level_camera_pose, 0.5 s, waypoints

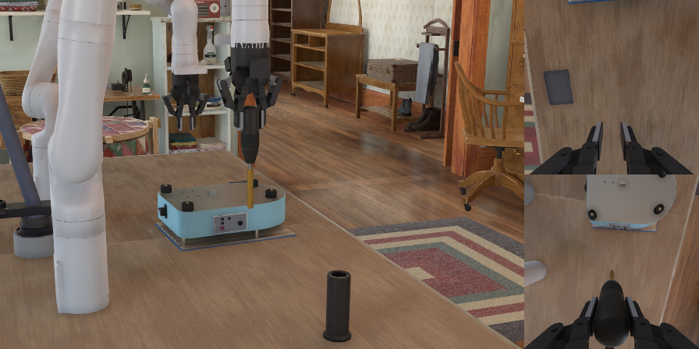R -23 247 1497, 0 100 0, 89 0 46, 37. L -212 363 2126, 0 100 0, -94 0 -34, 24. Camera 565, 0 24 97, 100 -1 0
R494562624500600500589500546037 L447591781500600500406500466024

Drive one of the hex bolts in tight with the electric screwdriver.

R469562648500600500589500546027
